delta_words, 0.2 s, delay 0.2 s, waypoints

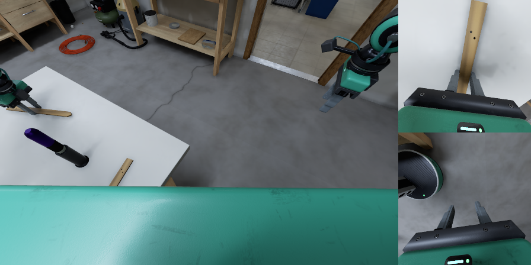R 395 365 333, 0 100 0, 51 0 86, 50. L -743 550 456, -1 100 0, 13 0 99, 26. Base. Camera 568, 0 85 52, 100 0 0

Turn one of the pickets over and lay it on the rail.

R down 1 near 1 tipaway 0 L right 20 up 50 tipaway 0 close 7
